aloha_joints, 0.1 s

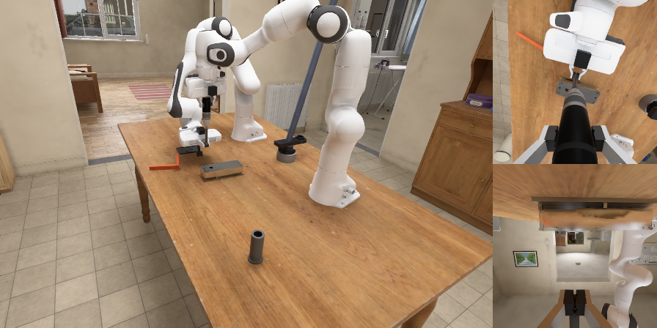R joints -11 25 25 145 97 69 10, 421 -80 117, -1 99 -15, -100 -1 0, 3. L joints 35 4 16 117 -2 60 -24, 421 -72 312, 0 0 -100, -97 -26 0, 37. Camera 879 1028 630, -47 -76 -45, -87 50 6
[0.606, 0.069, 0.275, 2.039, -0.028, 1.042, -0.417, 0.46, -0.196, 0.438, 0.432, 2.538, 1.700, 1.208, 0.179, 0.03]

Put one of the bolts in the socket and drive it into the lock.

[0.606, 0.073, 0.275, 2.045, -0.029, 1.032, -0.416, 0.34, -0.196, 0.438, 0.432, 2.538, 1.700, 1.208, 0.179, 0.00]
